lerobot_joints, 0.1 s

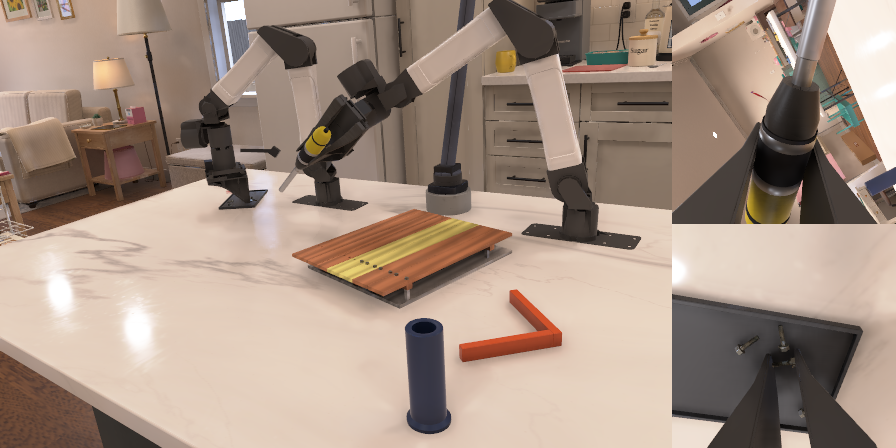R joints -63 3 127 50 90 -26, 142 -508 15, 0 -1 -100, 60 80 -1, 15. L joints 75 14 108 -4 158 77, 324 -118 193, 98 -7 -17, -9 64 -76, 31. Camera 1110 585 411, -73 -60 -32, -61 79 -10
{"right_j1.pos": -63.2, "right_j2.pos": 2.7, "right_j3.pos": 126.7, "right_j4.pos": 50.2, "right_j5.pos": 90.2, "right_j6.pos": -26.4, "right_grip.pos": 21, "left_j1.pos": 74.5, "left_j2.pos": 13.6, "left_j3.pos": 107.9, "left_j4.pos": -3.6, "left_j5.pos": 158.4, "left_j6.pos": 76.8, "left_grip.pos": 42}

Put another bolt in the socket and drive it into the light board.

{"right_j1.pos": -63.2, "right_j2.pos": 2.7, "right_j3.pos": 126.3, "right_j4.pos": 51.0, "right_j5.pos": 90.2, "right_j6.pos": -26.4, "right_grip.pos": 19, "left_j1.pos": 74.5, "left_j2.pos": 13.6, "left_j3.pos": 107.9, "left_j4.pos": -3.6, "left_j5.pos": 158.4, "left_j6.pos": 76.8, "left_grip.pos": 35}
